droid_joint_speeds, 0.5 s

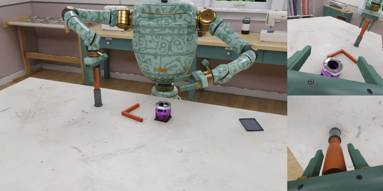R joints 122 65 -126 118 -114 86 -48, 422 -325 161, -1 0 -100, 95 -31 -1, 56. L joints 50 52 -56 98 -54 44 -93, 520 122 185, 25 -94 -21, -97 -26 0, 106. Torso joints 294. Base. Camera 1846 183 705, -90 -16 -40, -17 99 -1

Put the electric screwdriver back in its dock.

[0.18, 0.03, 0.05, 0.02, 0.06, 0.22, -0.13, 0.49, 0.00, 0.00, 0.00, 0.00, 0.00, 0.00, 0.00, 0.04, 0.000, 0.000, 0.000, 0.000]
